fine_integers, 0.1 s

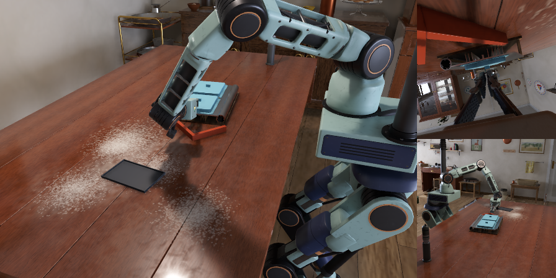R 529 -90 81, 10 -96 -28, 99 11 -3, 6. Base. Camera 111 928 554, 29 -82 -49, -94 -33 0
52858,-9034,8117,13019,15004,-10186,598,0,0,0

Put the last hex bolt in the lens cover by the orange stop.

51282,-9375,7317,13047,14978,-10202,0,11,-3,-1
